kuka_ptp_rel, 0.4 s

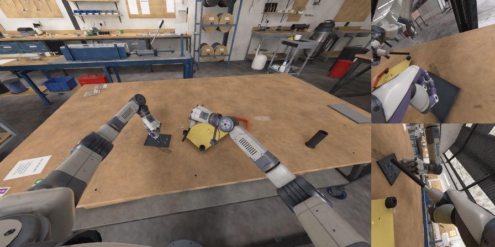R joints 51 16 -53 80 78 -27 -75, 679 88 149, 73 39 -56, -14 89 44, 0, tips 35 65 102, 20 38 68, 6 37 68, -9 33 64, -22 31 61. L joints 57 32 -40 48 86 -109 -104, 575 303 32, -8 -2 -100, 42 90 -6, 0, tips 18 -41 105, 19 -54 107, 6 -45 63, -10 -43 56, -22 -42 51. Torso joints 625. Base. Head 12 42. Camera 132 17 583, 73 15 -67, 20 -98 0

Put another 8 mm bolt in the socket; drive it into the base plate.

R: SET_thumb({thumb_x 1.0, thumb_y -2.2, thumb_z 1.0})
L: PTP_REL {A1 0.57, A2 -0.22, A3 0.04, A4 -0.28, A5 -0.05, A6 -0.35, A7 0.23}
